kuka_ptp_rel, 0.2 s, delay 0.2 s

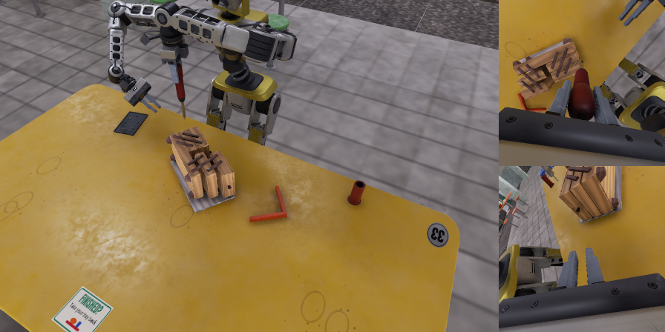R joints 82 85 -114 115 -32 48 -72, 317 -213 135, 1 86 -50, 87 -26 -43, 14. L joints 116 10 -85 92 -64 97 15, 360 -29 365, 1 -1 -100, -94 -34 0, 34. Torso joints 401. Base. Camera 1148 668 1008, -60 -32 -73, -47 88 0

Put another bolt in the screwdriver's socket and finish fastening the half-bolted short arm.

R: PTP_REL {A1 1.73, A2 1.00, A3 0.85, A4 1.51, A5 -11.32, A6 2.07, A7 19.56}
L: PTP_REL {A1 -1.06, A2 6.10, A3 -0.28, A4 0.89, A5 -1.46, A6 1.58, A7 -5.12}
L: GRIP(0.3)
